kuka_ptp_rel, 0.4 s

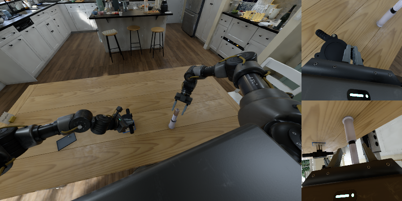R joints 84 47 -122 79 -61 53 -10, 412 -333 900, -49 59 -64, -77 -64 0, 60. L joints 64 28 -95 113 -34 -30 -99, 451 -6 894, 24 -62 -74, -93 -36 1, 8. Torso joints 805. Base. Camera 121 -26 1495, 59 -22 -78, -35 -94 0

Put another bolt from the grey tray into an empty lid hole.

L: PTP_REL {A1 -0.59, A2 -0.03, A3 -0.16, A4 -0.53, A5 0.65, A6 0.00, A7 -0.91}
L: GRIP(0.2)
